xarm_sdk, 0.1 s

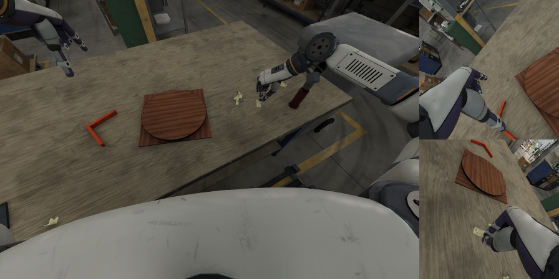R 514 -275 101, 0 -1 -100, 36 93 0, 0, tips 15 39 125, 17 50 125, 7 45 63, -10 42 57, -22 42 52. L 539 300 292, 0 0 -100, -100 0 0, 72, tips 15 12 123, 15 -106 124, 6 -43 74, -10 -40 66, -21 -39 60. Base. Camera 116 -9 513, 49 -6 -87, -13 -99 0
right.set_servo_cartesian([514.5, -274.5, 101.3, -179.7, 0.1, 159.0])
right.set_gripper_position(0)
right.move_thumb(15.1, 38.8, 124.9)
right.move_index(17.1, 50.1, 125.1)
right.move_middle(6.5, 44.9, 63.4)
right.move_ring(-9.7, 42.1, 56.6)
right.move_little(-21.9, 41.7, 51.6)
left.set_servo_cartesian([538.6, 299.7, 291.8, 179.9, 0.2, -89.8])
left.set_gripper_position(635)
left.move_thumb(15.1, 12.3, 123.0)
left.move_index(15.4, -105.6, 123.8)
left.move_middle(6.0, -43.3, 74.2)
left.move_ring(-9.7, -40.1, 66.2)
left.move_little(-21.5, -39.0, 59.8)
base.move(0.0, 0.0, 0.0)

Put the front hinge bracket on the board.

right.set_servo_cartesian([527.0, -277.5, 110.2, -180.2, -0.1, 142.0])
right.move_thumb(17.0, 49.7, 121.0)
right.move_index(17.5, 46.5, 123.1)
right.move_middle(6.5, 44.7, 64.0)
right.move_ring(-9.8, 41.6, 56.9)
right.move_little(-21.6, 41.7, 51.7)
left.set_gripper_position(632)
left.move_thumb(15.1, 12.0, 123.1)
left.move_index(15.6, -105.7, 124.2)
left.move_middle(6.0, -43.3, 74.1)
left.move_ring(-9.8, -40.4, 66.1)
left.move_little(-21.3, -39.0, 59.7)
